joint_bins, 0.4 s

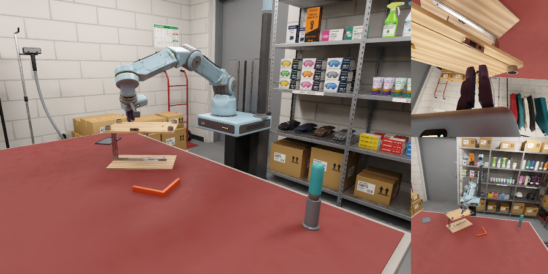R joints -20 64 -24 50 -31 100 64, 698 57 233, -21 -40 -89, 98 -2 -22, 7. Torso joints 589. Base. Camera 1221 1089 450, -66 -71 -26, -73 68 1

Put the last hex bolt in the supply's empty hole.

124 132 135 122 94 141 38 29 128 128 128 128
